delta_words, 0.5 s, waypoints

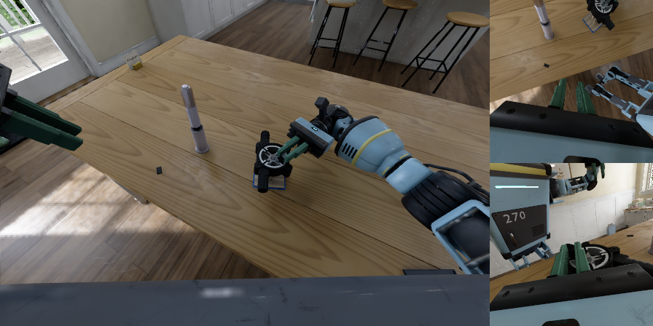R 101 361 289, -76 -3 -65, -65 0 76, 14. L -261 198 194, 36 91 22, 52 0 -86, 20. Base. Head -1 54. Camera 1246, 0 81 59, 100 0 0

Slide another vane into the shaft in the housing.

R right 2 down 6 near 5 cw 1 close 5 B500500500
